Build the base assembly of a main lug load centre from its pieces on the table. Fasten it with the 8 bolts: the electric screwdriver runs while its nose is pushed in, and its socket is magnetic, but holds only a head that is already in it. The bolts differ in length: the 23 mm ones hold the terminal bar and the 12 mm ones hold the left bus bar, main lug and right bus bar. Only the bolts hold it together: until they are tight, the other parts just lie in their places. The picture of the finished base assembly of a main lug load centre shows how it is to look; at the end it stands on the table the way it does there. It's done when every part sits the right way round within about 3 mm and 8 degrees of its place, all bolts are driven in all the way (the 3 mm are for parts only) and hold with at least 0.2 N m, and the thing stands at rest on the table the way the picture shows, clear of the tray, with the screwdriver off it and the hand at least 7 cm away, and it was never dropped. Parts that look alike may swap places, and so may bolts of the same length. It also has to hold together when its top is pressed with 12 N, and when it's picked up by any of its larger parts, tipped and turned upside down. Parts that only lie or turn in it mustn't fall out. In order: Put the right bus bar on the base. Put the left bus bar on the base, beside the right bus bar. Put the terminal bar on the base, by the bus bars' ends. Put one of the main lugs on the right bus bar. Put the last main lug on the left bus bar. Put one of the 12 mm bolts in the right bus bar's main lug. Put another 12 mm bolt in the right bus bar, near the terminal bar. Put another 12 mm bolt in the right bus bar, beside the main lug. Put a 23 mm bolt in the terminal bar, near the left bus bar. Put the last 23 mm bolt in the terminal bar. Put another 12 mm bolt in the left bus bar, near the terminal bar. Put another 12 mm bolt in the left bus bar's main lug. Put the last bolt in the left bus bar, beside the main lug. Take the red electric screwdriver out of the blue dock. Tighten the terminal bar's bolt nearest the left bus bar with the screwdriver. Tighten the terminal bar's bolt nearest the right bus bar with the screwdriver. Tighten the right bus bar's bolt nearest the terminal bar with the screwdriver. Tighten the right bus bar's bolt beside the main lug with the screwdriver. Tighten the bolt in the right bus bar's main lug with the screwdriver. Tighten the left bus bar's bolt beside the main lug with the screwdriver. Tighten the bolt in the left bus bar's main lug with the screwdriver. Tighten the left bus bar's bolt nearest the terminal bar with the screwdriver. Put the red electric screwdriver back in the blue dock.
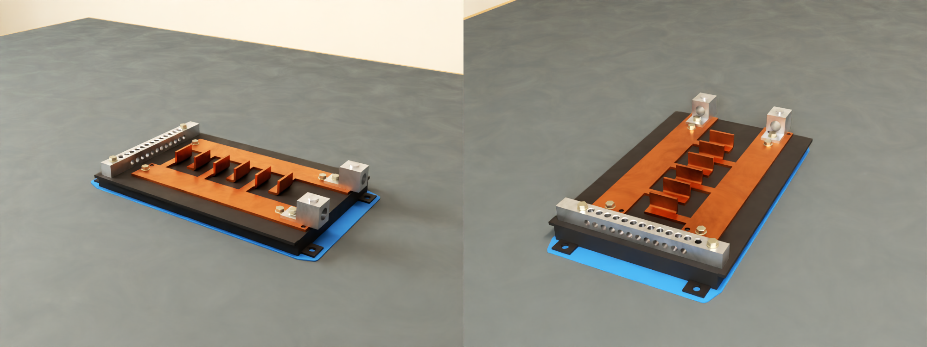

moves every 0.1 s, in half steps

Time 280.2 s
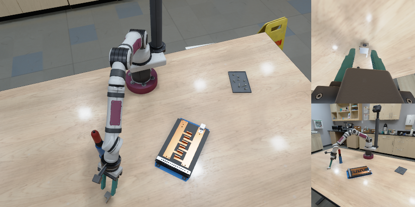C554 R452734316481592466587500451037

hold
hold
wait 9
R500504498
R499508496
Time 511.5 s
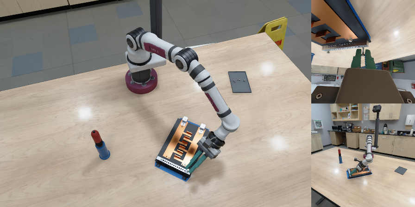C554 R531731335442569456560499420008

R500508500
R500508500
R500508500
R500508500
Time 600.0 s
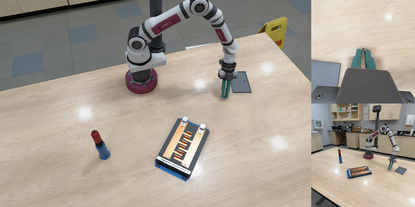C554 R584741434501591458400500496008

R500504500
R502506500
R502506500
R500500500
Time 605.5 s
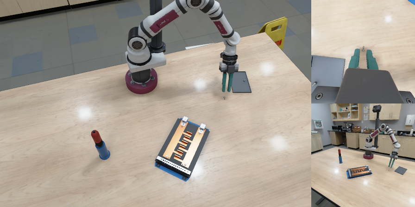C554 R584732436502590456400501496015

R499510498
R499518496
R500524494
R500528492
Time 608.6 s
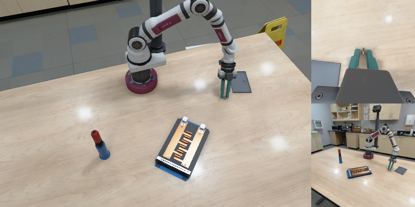C554 R584742434502590456400501496015

hold
hold
hold
R500500500500502500485
hold
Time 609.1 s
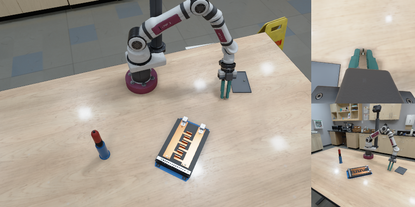C554 R584742434502590456400501497015

hold
hold
hold
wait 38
R500498500
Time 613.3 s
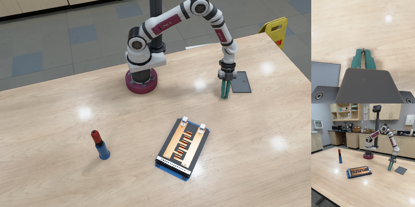C554 R584742434502590456400501497008

R500494500
R499486498502500500500
R491476487508502500500
R482466475514506501500
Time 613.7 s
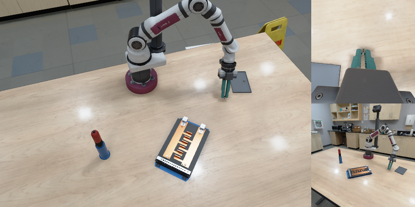C554 R582738432502591460400501498008

R470460464524512502500
R457460450535516501500
R444464436545520501500
R435468430549522500500
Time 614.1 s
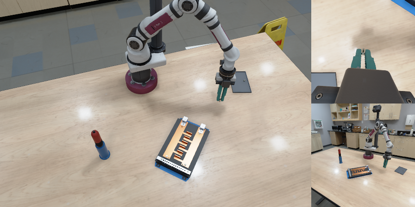C554 R572730420498599487401499511008

R431470431553522495500
R426472432554522491500
R425478436557524487500
R422484441558524484500
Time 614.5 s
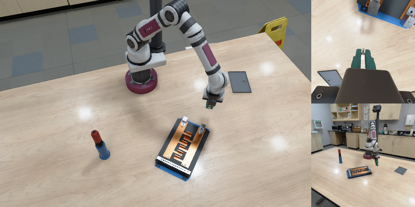C554 R558725408506597522403500525008

R413488445556526481500
R406492449555526479500
R408498456551524476500
R416504464545522476500
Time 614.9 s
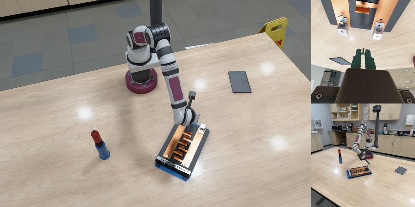C554 R537723396532575558411503546008

R434514475536516480500
R454522484524510485500
R475532492514506493500
R490536498507504498500
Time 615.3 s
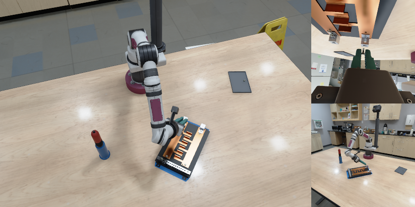C554 R529728393543561566415503552008

R496536499
R498530500
R500522500
R500514500
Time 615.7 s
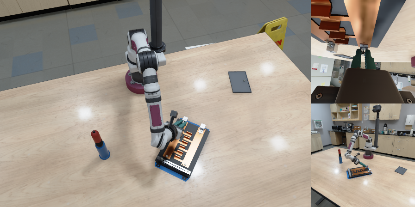C554 R528733393543561566415503553008

R500508500
hold
hold
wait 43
R501502502
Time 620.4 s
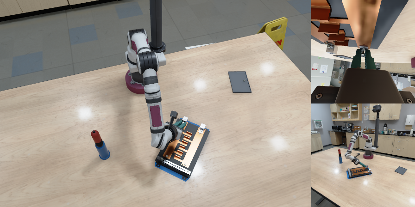C554 R528735393543561566415503553008

R501504502
hold
R500502498
hold
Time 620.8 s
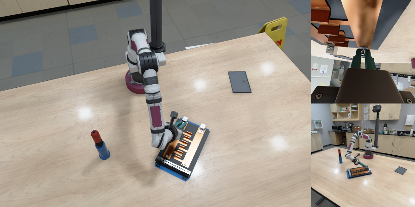C554 R529735393543561566415503553008

hold
R502500500
R501500502
R501500504
hold
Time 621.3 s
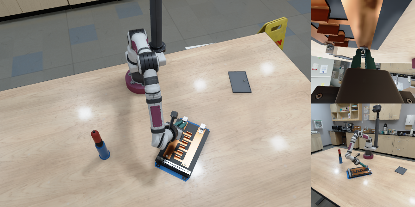C554 R529735393543561566415503553008

R498500501
hold
R498500500
R499500498
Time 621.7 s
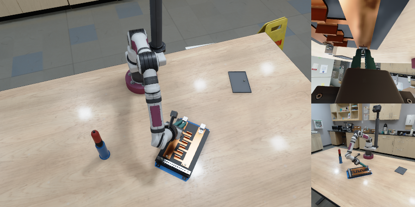C554 R529735393543561566415503553008

R499502496
R500502498
R502504500
hold
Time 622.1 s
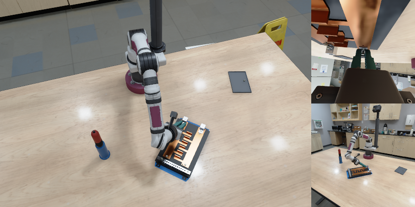C554 R528735393543561566415503553008

R501506502
R501508502
hold
R500500500500500500500
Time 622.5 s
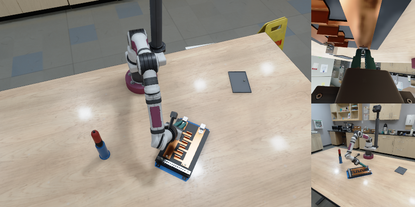C554 R529735393544561567415503553008

hold
hold
hold
hold
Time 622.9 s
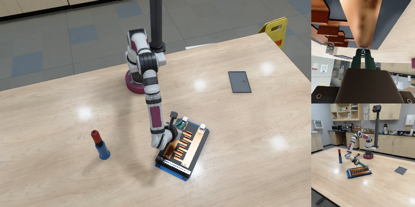C554 R529735393544561567415503553008

hold
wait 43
R502498500
R501498502
R501498502
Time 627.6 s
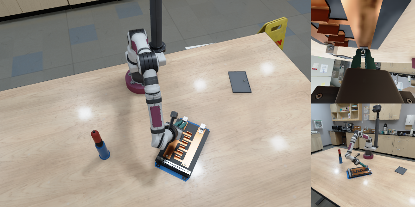C554 R529735393543561567415503553008

R500498502
R500500502
R500502500
hold
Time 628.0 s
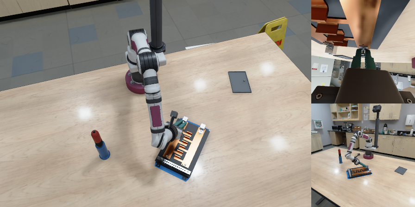C554 R529735393544561567415503553008

R500502500
R500502500
hold
hold
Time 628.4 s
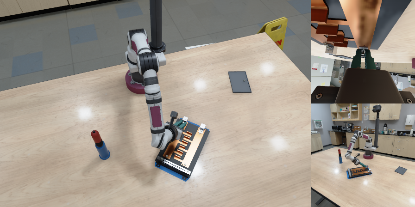C554 R529735393544561567415503553008

R500500502
hold
R498500501
R498502500
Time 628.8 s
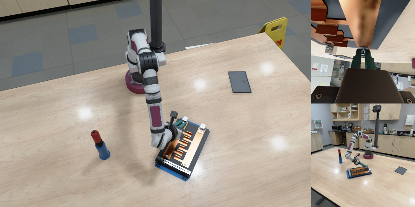C554 R528735393544561566415503553008

R499502498
hold
R500502498
hold
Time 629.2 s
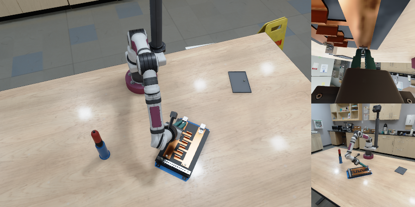C554 R528735393544560567415503553008

R502504500
R501506502
R501506502
hold
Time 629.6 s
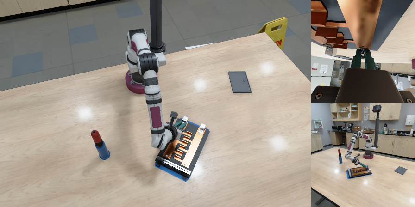C554 R529736393544561567415503553008

hold
hold
hold
hold
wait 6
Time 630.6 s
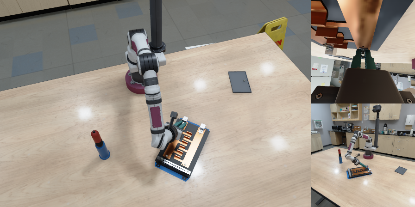C554 R529736393544561567415503553008

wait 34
R500502500500500500516
hold
hold
hold
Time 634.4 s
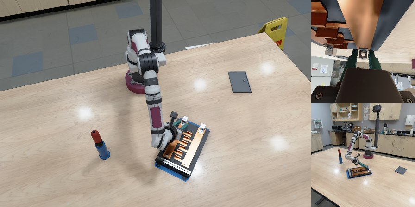C554 R529736393543561567415503553024

hold
hold
hold
hold
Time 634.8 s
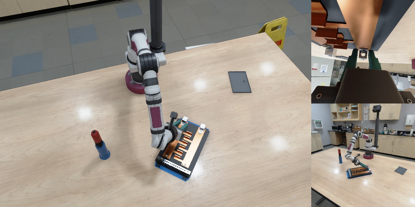C554 R529736393544561567415503553024

hold
hold
hold
hold
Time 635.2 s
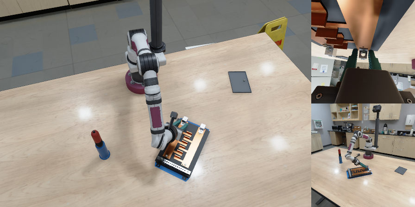C554 R529736393544561567415503553024

hold
hold
hold
hold
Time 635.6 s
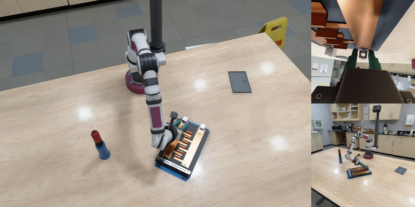C554 R529736393544561567415503553024

hold
hold
hold
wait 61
R499496498
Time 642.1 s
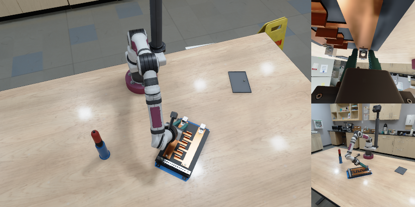C554 R529736393544561567415503553024

R497490495
R500482494499498498500
R504474493495492495500
R518470492488484491500
